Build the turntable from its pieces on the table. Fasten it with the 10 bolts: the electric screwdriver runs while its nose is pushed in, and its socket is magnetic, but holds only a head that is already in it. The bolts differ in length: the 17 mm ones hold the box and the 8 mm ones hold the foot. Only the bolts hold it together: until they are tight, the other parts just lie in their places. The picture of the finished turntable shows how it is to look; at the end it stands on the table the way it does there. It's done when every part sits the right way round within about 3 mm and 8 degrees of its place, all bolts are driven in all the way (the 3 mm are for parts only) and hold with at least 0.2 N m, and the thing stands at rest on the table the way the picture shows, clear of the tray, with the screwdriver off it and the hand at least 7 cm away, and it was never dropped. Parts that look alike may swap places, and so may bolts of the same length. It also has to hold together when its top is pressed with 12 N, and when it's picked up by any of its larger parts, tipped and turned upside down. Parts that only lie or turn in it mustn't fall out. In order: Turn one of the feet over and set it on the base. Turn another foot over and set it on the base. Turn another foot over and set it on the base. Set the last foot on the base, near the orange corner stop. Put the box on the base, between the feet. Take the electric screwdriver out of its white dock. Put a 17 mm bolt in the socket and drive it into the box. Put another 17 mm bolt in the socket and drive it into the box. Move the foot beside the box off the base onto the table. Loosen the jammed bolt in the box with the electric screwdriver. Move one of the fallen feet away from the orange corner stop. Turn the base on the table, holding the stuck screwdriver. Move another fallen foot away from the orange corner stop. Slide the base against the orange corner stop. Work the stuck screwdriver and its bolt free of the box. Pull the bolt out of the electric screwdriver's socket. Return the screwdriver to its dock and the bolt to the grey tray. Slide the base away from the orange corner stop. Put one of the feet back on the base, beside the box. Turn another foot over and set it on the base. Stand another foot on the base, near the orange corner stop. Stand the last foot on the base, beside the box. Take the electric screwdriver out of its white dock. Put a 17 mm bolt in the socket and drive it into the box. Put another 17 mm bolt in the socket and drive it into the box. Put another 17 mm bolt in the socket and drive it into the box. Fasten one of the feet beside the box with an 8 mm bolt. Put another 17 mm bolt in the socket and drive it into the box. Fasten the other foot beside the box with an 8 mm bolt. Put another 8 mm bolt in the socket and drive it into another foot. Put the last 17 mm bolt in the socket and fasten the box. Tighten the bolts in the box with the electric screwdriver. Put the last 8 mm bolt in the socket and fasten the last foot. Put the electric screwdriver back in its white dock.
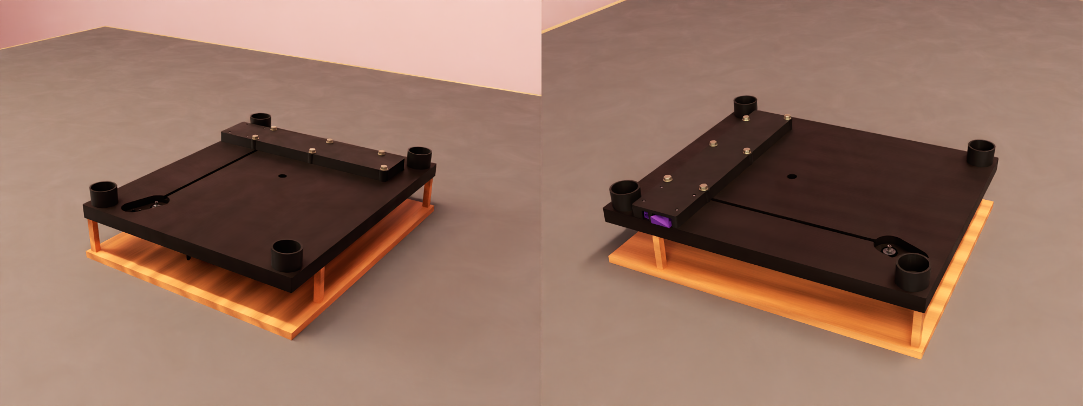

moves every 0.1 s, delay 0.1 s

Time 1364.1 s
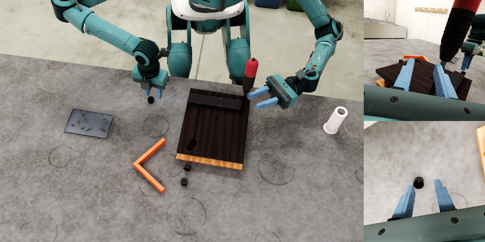C557 R479754440509600503591493459035e415692477 L556733417410493458457507590036e640747508

R546481476510521488500
R546482475510522487500e525497476
R546486475509522487500 Le499501500
R547489475509522487500e524504480
